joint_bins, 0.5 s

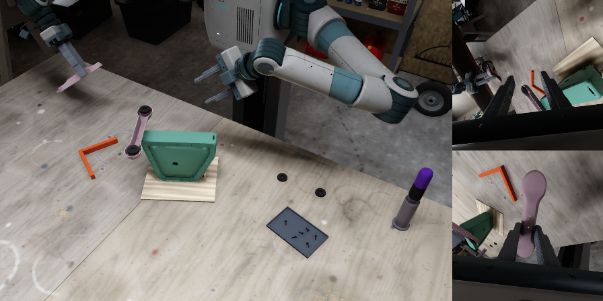R joints 87 76 -80 105 -56 78 -103, 518 -355 194, 0 61 -80, -76 -52 -39, 29. L joints 80 57 -63 126 -65 64 -125, 475 107 273, -1 -75 -67, 20 65 -73, 55. Torso joints 612. Base. Camera 1268 665 976, -61 -37 -70, -53 85 0

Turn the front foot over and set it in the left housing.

107 120 149 157 162 77 118 37 93 137 136 127 155 83 132 110 138 128 128 128
